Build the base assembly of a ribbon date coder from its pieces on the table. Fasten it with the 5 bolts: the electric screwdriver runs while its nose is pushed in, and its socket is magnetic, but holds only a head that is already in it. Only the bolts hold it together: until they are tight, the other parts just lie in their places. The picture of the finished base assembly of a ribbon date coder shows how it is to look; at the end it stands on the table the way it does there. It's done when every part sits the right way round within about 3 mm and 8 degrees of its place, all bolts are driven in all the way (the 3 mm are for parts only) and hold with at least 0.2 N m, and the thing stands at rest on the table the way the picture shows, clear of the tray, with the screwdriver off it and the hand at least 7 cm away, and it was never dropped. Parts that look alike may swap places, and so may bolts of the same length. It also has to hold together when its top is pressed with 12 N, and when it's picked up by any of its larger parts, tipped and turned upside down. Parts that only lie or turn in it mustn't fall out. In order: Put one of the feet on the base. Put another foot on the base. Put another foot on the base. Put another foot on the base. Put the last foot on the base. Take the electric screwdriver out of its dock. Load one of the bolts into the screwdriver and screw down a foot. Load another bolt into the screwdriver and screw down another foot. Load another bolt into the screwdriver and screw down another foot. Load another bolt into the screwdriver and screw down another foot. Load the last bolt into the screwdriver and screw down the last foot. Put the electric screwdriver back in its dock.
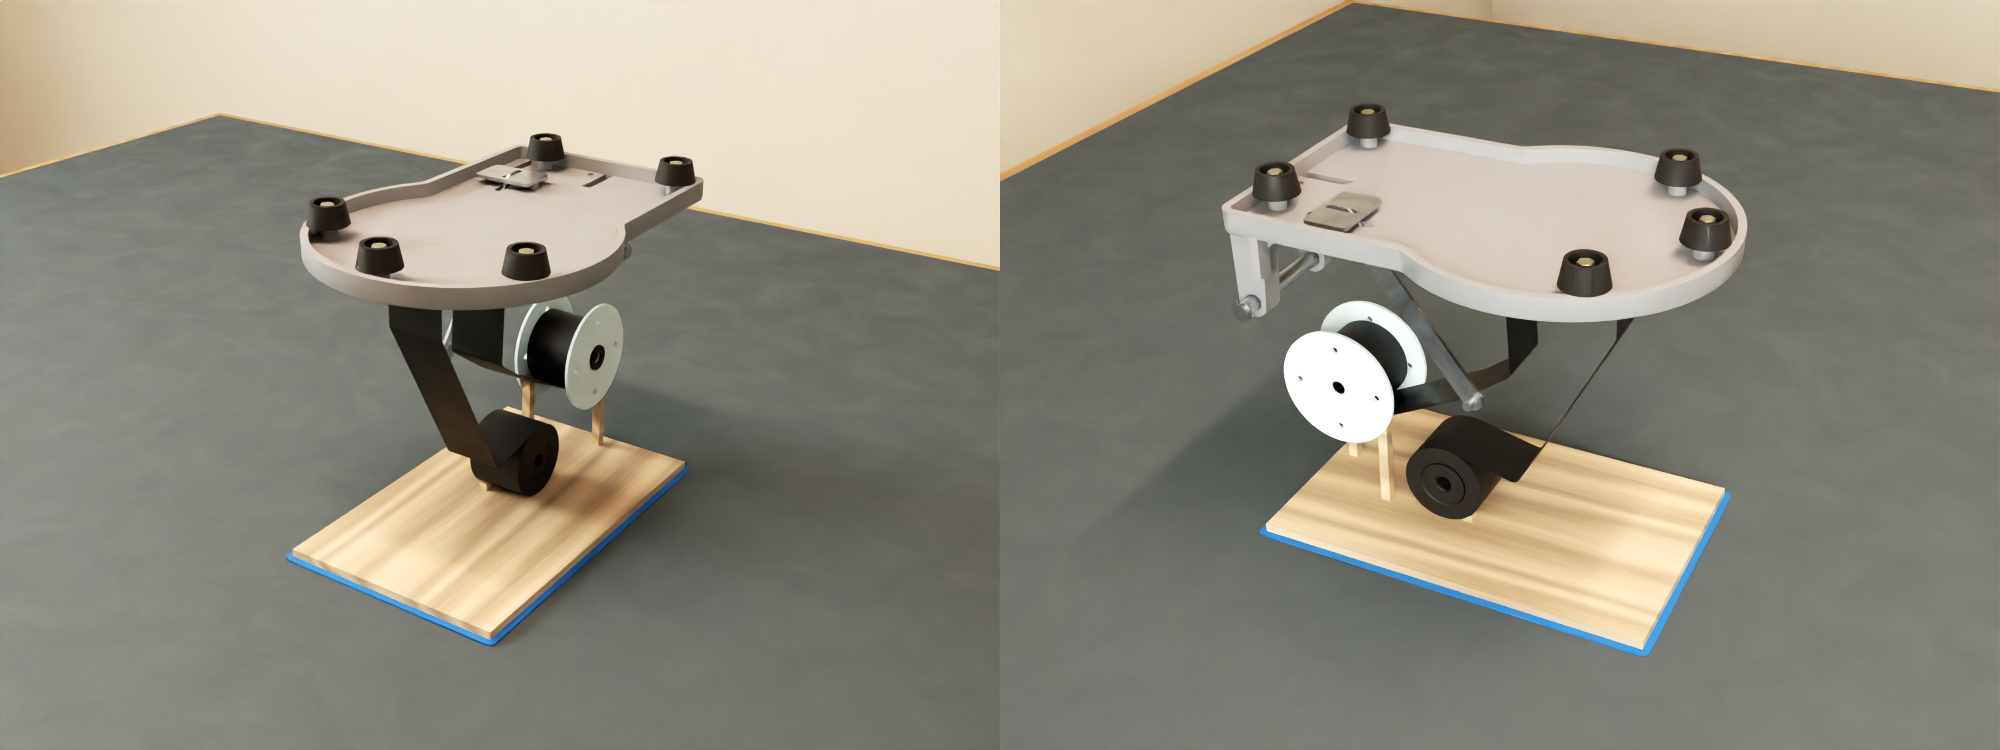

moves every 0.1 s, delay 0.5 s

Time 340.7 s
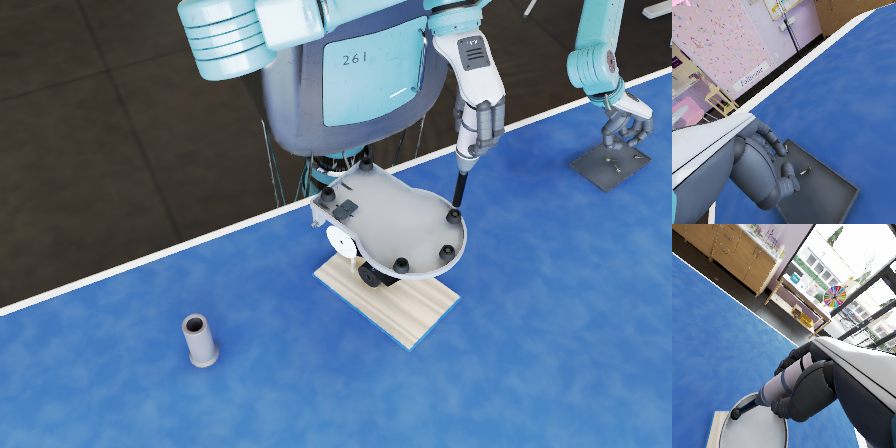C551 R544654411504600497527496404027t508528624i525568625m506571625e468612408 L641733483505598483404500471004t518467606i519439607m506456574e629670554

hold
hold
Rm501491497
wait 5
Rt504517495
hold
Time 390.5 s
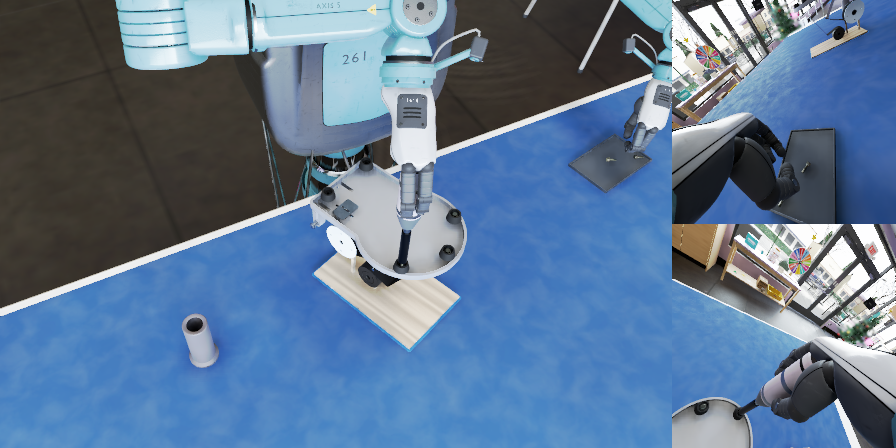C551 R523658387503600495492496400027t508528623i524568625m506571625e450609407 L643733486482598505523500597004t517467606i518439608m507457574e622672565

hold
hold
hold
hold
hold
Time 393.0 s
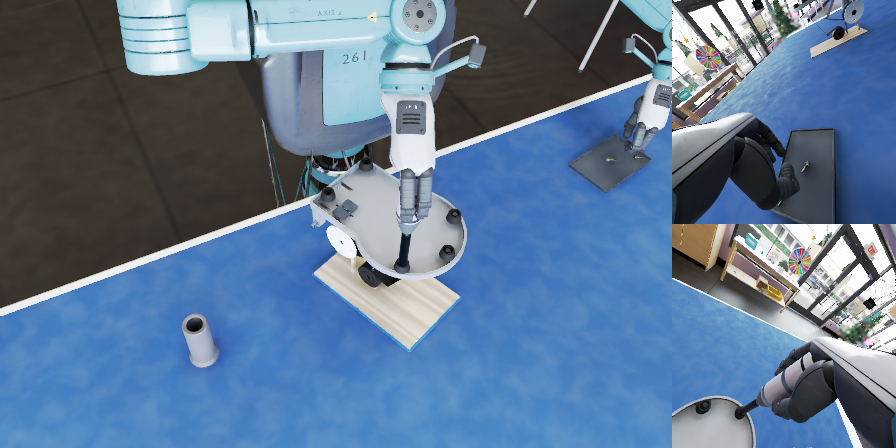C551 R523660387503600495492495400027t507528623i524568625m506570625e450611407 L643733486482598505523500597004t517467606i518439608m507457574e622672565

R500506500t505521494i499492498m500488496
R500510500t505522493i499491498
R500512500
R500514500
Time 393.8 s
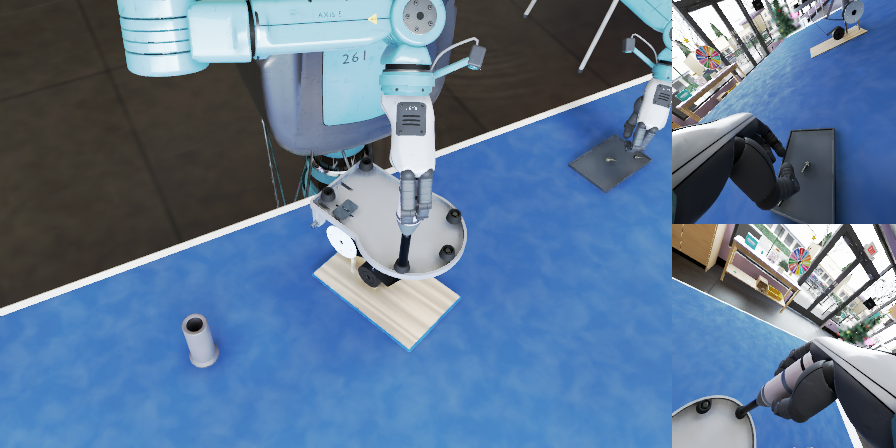C551 R523661388503600495492495400026t507528623i525568625m507570625e450611407 L643733486482598505523500597004t517467606i518439608m507457574e622672565

hold
hold
hold
R500515499i498490497
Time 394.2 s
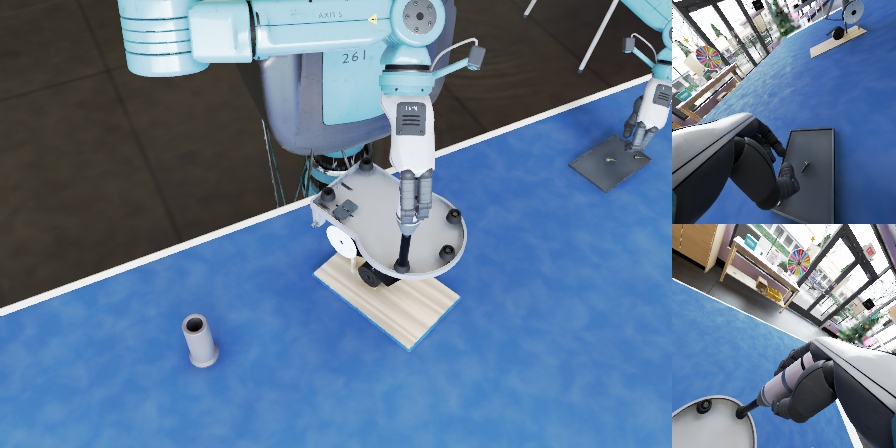C551 R523661388503600494492494401026t508528623i525568625m506570625e451611406 L643733487482598504523500597004t517467606i518439608m507457574e622672565

hold
hold
hold
Rt512522494
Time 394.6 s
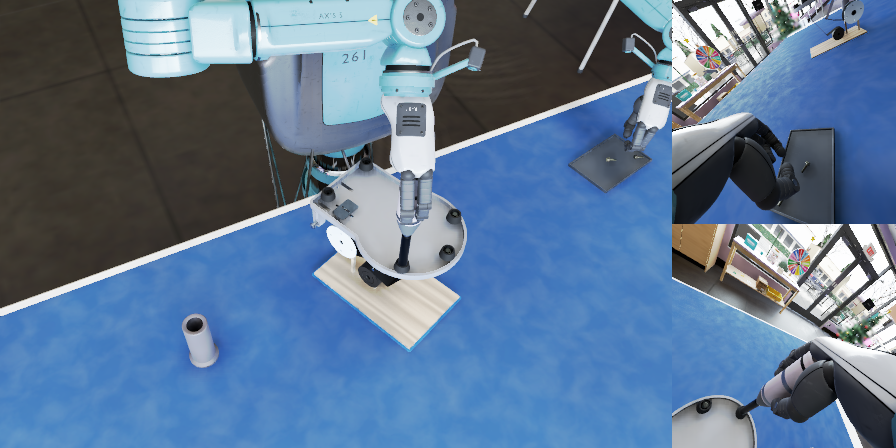C551 R523662388503600494492494400027t508528623i524568625m506570625e451611406 L643733487482598504523500597004t517467606i518439608m507457574e622672565

R499514500502500501500
hold
hold
hold
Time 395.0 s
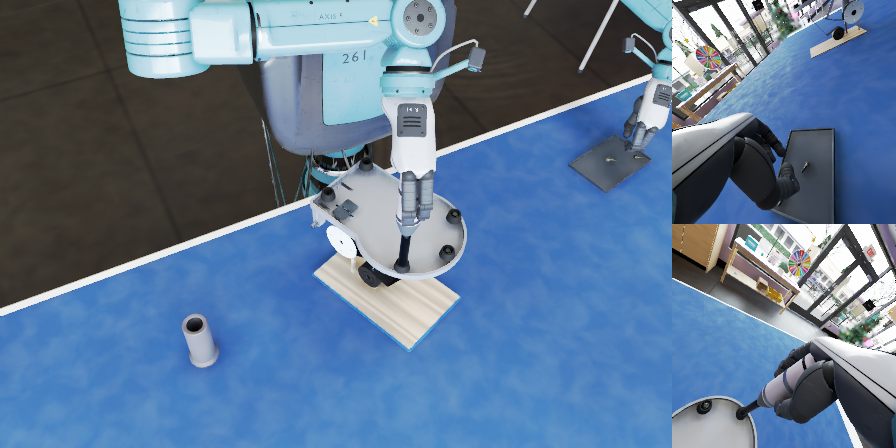C551 R523662388503600494492494400026t505528623i525567625m507571625e451611406 L643733487482598504523500597004t517467606i518439608m507457574e622672565

hold
hold
hold
hold
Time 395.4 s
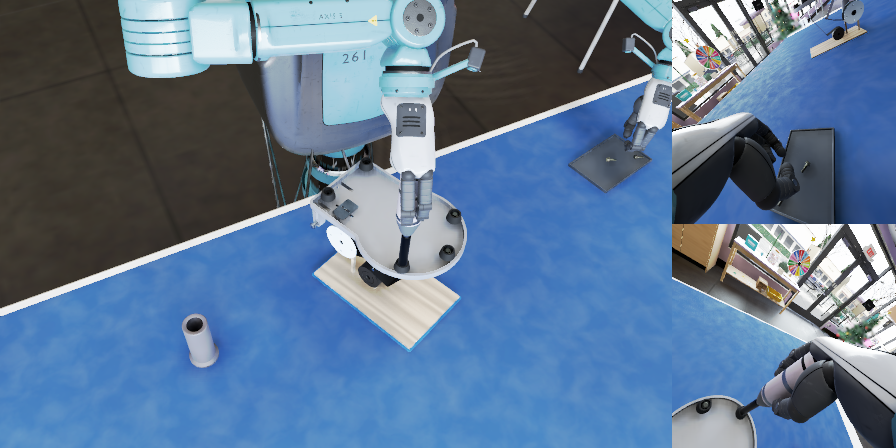C551 R523662388503600494492494400026t507528623i524568625m507571625e451611406 L643733487482598504523500597004t517467606i518439608m507457574e622672565

hold
hold
hold
hold
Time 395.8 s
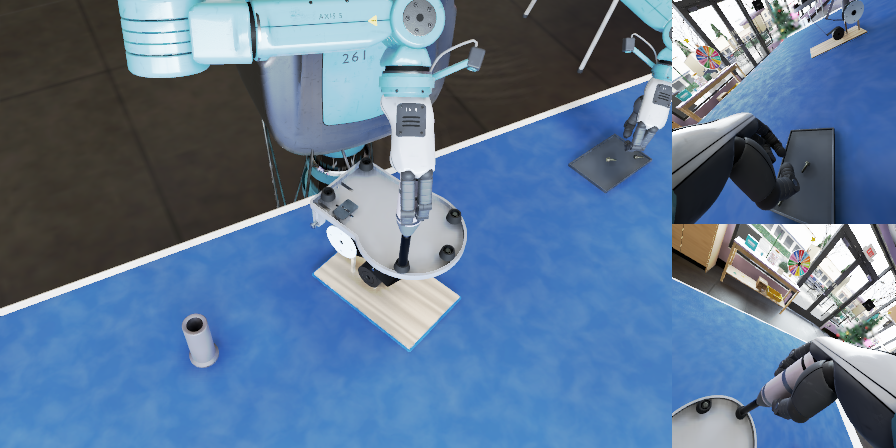C551 R523662388503600494492494400026t507528623i524568625m507571625e451611406 L643733487482598504523500597004t517467606i518439608m507457574e622672565

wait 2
R500510499t510521494i498491498
R500504500t510520495i498492498m499490497
R501496500t509519495
R501487500t507519495m500491497
R501483501
R500480501t503519495
R499487501m500492498
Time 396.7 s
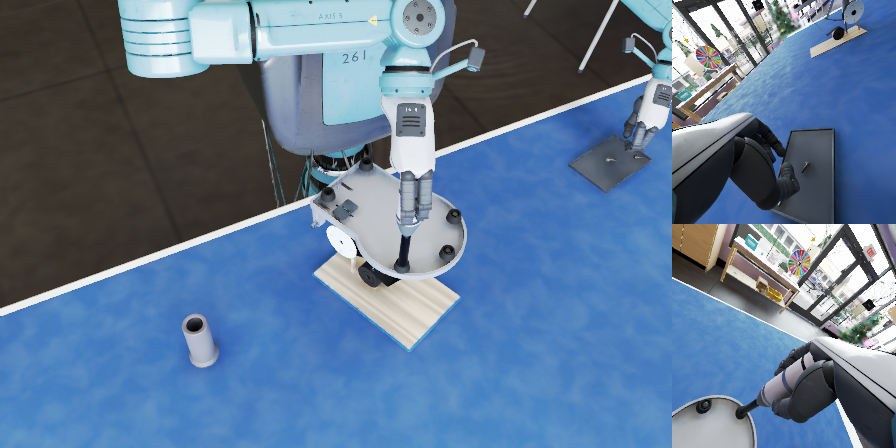C551 R523662388503600494492494400027t507528623i525568625m507571625e451611406 L643733487482598504523500597004t517467606i518439608m507457574e622672565

Rt501518495i499491498
R500498499
hold
Rt502518495
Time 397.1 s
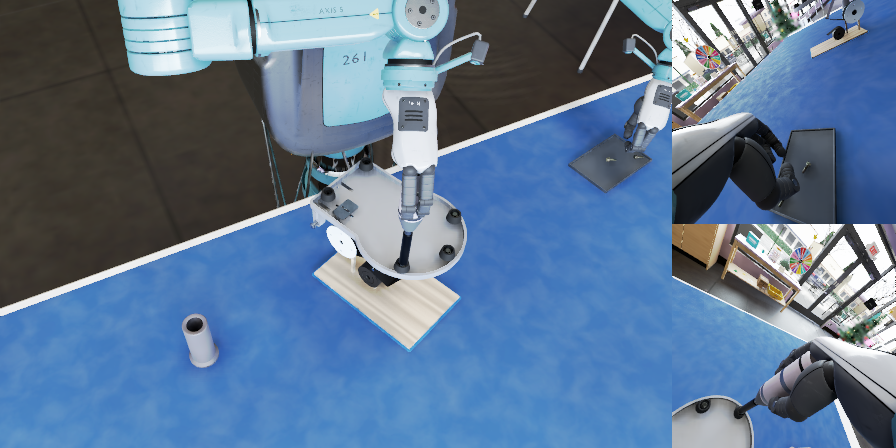C551 R523658388502600495492496400028t512527624i524569625m506570625e451610407 L644733486482598505523500597004t517467606i518439608m507457574e622672565

hold
Rt502517495
Rt502517495
Ri498492498
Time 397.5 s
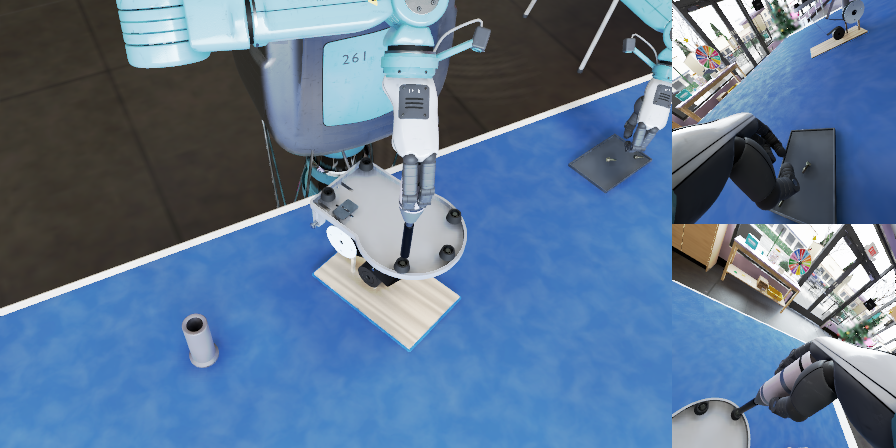C551 R523655388502600496492496400028t511527624i525569625m506570625e450609408 L644733486482598505523500597004t517467606i518439608m507457574e622672565

Rt501517495
hold
hold
hold
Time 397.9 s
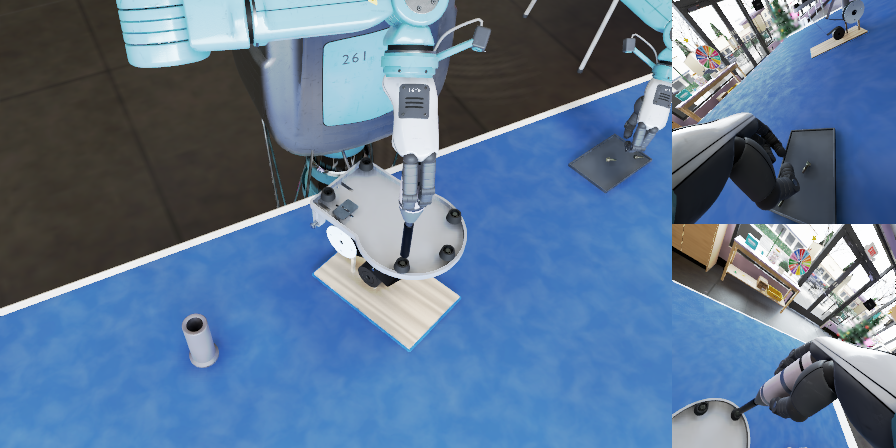C551 R523654388502600495492496400027t510527624i525569625m506570625e450609408 L644733486482598505523500597004t517467606i518439608m507457574e622672565

hold
hold
hold
hold
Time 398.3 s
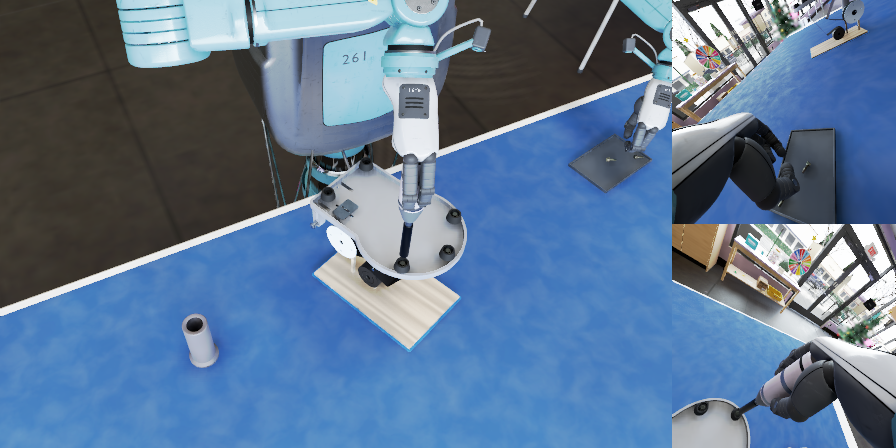C551 R523654388502600495492496400027t509527624i524569625m506571625e450609408 L643733486482598505523500597004t517467606i518439608m507457574e622672565

hold
hold
hold
Rt502517495i499492498
hold
Rm500491497
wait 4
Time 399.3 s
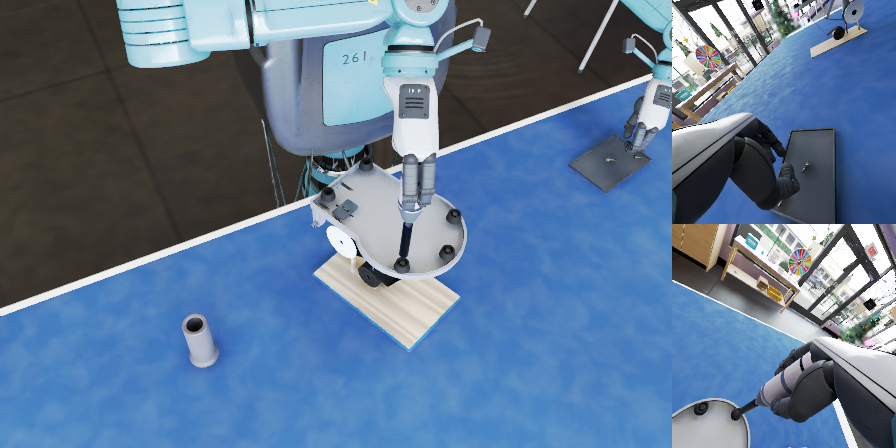C551 R523655388502600495492496400027t508528624i525569625m506571626e450609408 L643733486482598505523500597004t517467606i518439608m507457574e622672565

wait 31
L499503500
L498509500
L498514500
L497517499
L497517499
L497517500
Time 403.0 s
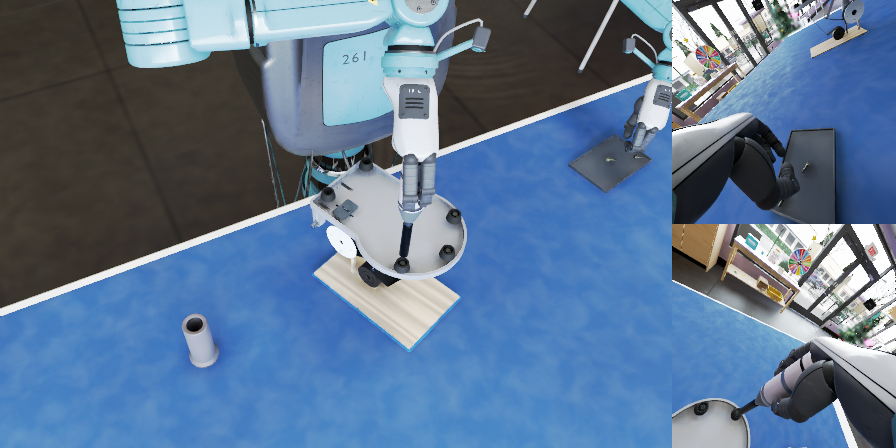C551 R523655388502600496492496400027t508528623i525568625m507571626e450609408 L643733486482598505523500597004t517467606i518439608m507457574e622672565

R500499501 L498515500
L499512500
L500507499
hold
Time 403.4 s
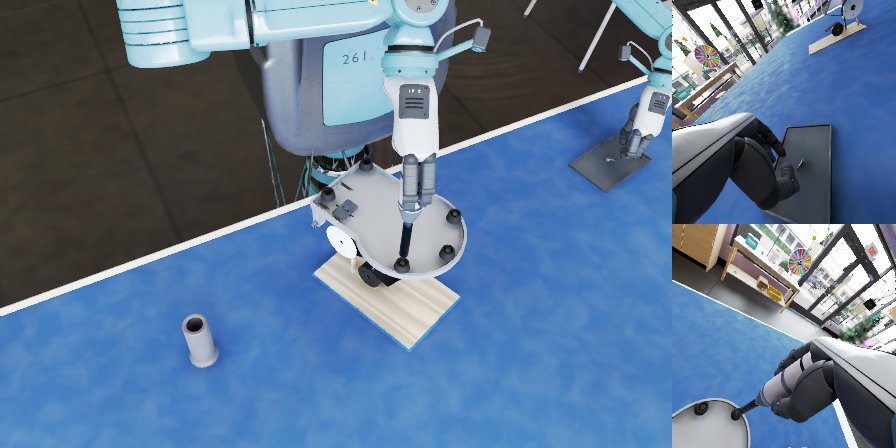C551 R523655388502600495492496400027t508528623i525568625m507571626e450609408 L643739486482598505523500597004t517467606i518439608m507457574e621674564

L500500500
Rm500491496
hold
hold
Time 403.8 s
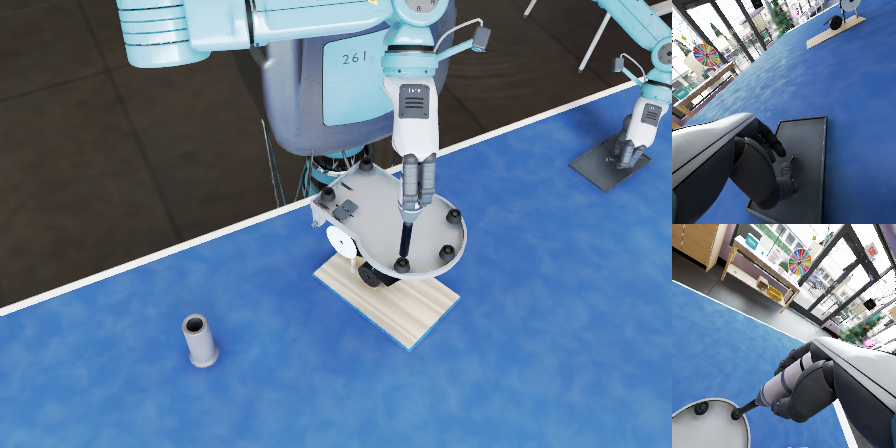C551 R523655388502600495492496400027t508528623i525568625m507571626e450609408 L642745486482598505523500597004t517467606i518439608m507457574e620678563

Rt503516496 L500501500
L500503501
L500504501
L500505500
L500505500
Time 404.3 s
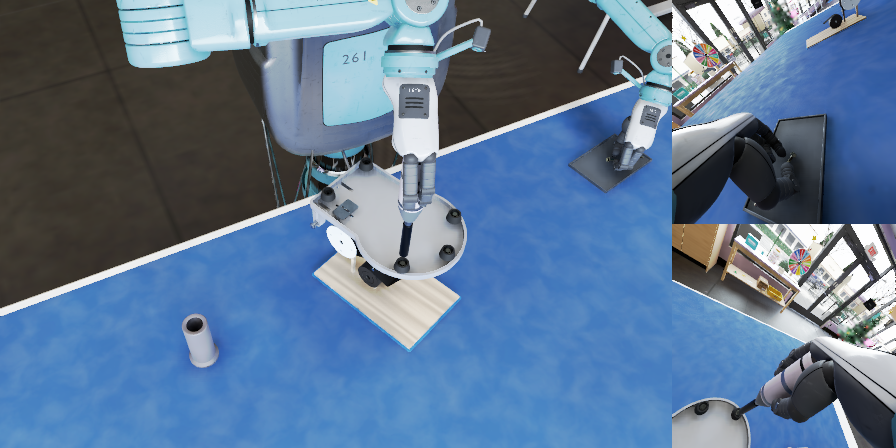C551 R523655388502600495492496400027t508528623i525568625m507571625e450609408 L642746486482598505523500597004t517467606i518439608m507457574e620678563

L500506501
L500500500t500500501
hold
Li500500501
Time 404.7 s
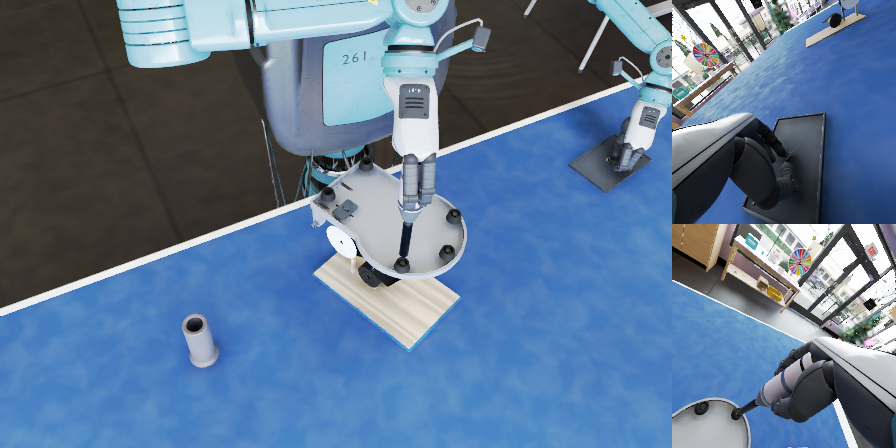C551 R523655388502600496492496400027t507528624i525568625m507571625e450609408 L642747486482598505523500597004t517467606i518439608m507457574e620679562

hold
hold
hold
L499501501t500498500i500502500
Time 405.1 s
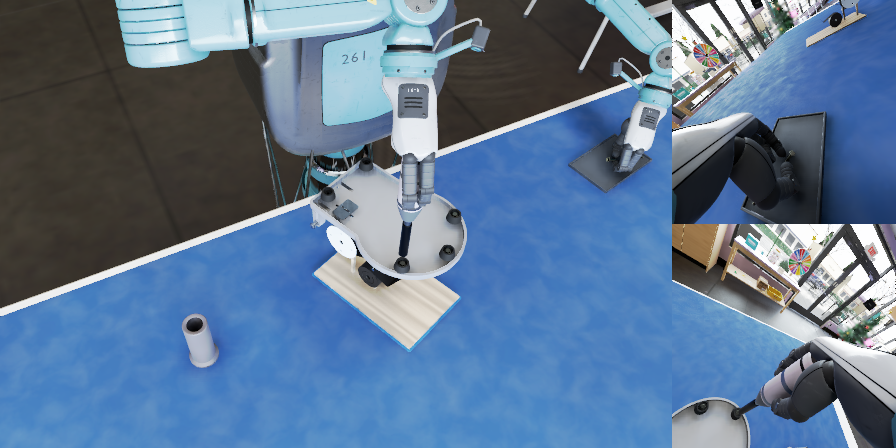C551 R523655388502600495492496400027t507528624i525568625m507571625e450609408 L642747486483598504523500597003t518467606i518440607m507457574e620679562

Lt500499499i500502499
Lt500497498i500504498m500500498
L500502501t501495498i501505498m500500497
Lm500500497
Lm500500497
L500501500t500498499i500502499m500500497
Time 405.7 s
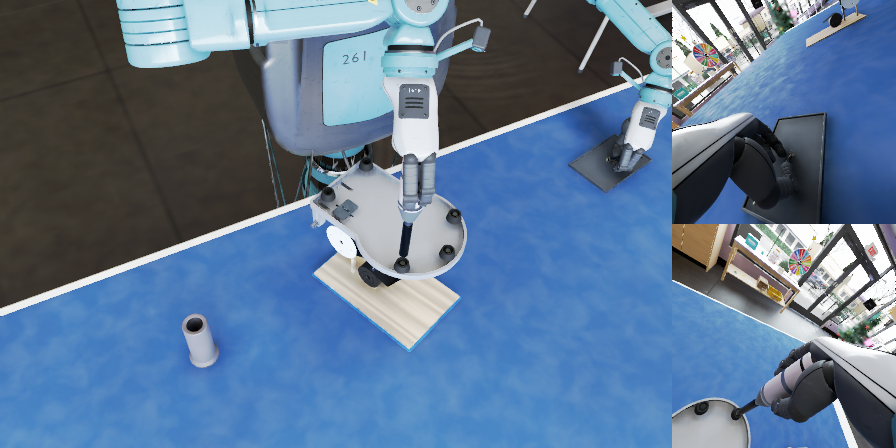C551 R523655388502600496492496400027t507528624i525568625m507571625e450609408 L642747486482598505523500597002t518466606i518440608m507457574e620679562

Lt500498500m500500497
L500501500i500502500m500500497
L500502500t500500501i500501501m500500497
Li500500501m500500497
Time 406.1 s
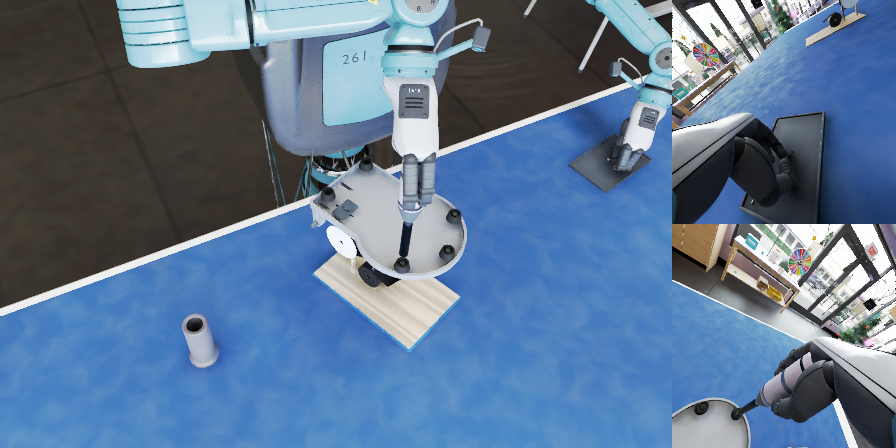C551 R523655388502600496492496400027t507528624i525568625m507571625e450609408 L642747486482598505523500597000t518462604i519445606m507457571e619679562

Lm500499499
L500502500m500499501
Lt499498500i500501500
Rt504517495 L500501500t500497499i501503499m500499499
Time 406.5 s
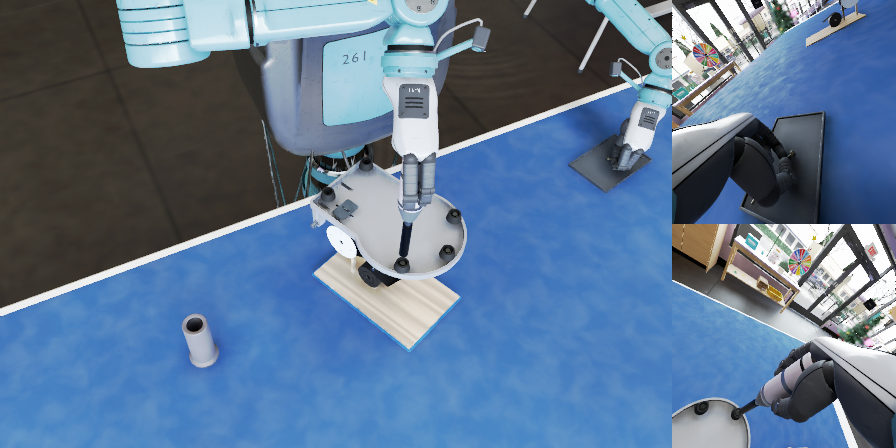C551 R523655388502600495492496400027t507528624i525568625m507571625e450609408 L642747486482598505523500597000t518461604i519446606m507457567e619679562

Lt500496499m500499498
Lm500500497
Lm500500498
Lt500496498i500504498
